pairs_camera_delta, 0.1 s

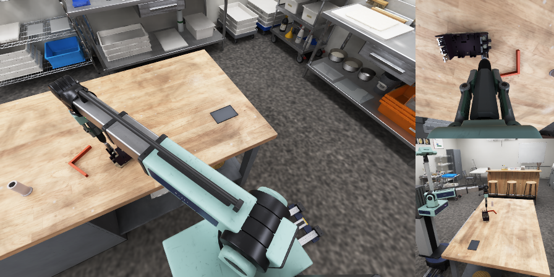R -477 -33 836, -1 58 81, -68 60 -44, 29. Base. Camera 899, 0 -58 -82

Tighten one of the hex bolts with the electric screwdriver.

position x=-2 y=+3 z=-3 rotation rx=-0.1 ry=+0.3 rz=-0.3 grip=-29 | base forward=+0 left=+0 turn_left=+0.0
